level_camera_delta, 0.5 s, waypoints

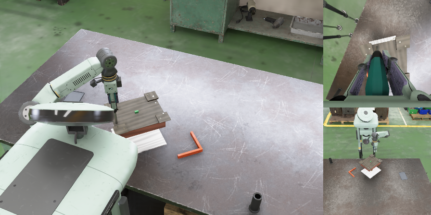R -231 1129 1223, 1 100 0, -14 0 99, 27. Base. Camera 1448, -1 69 73, 100 1 0

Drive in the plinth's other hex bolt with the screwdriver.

R500499500499501501474 B500500500
